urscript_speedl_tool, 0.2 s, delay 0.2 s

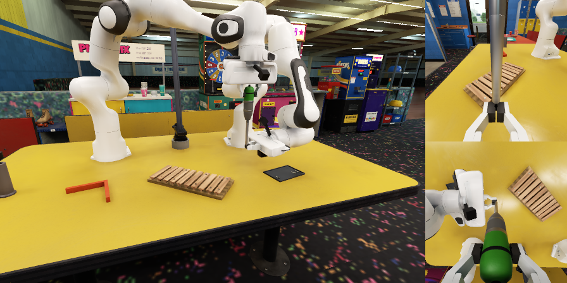R 133 64 778, 1 100 1, -95 1 -31, 36. L 145 268 781, -95 11 -29, -29 0 96, 2. Camera 401, 0 30 95, 100 -1 0

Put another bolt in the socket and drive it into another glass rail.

speedl(in_tool([-0.003, -0.001, -0.009, 0.00, 0.00, 0.00]), a=5) # right
rq_move(255) # right
speedl(in_tool([-0.003, 0.000, 0.000, 0.04, -0.01, 0.00]), a=5) # left
rq_move(244) # left
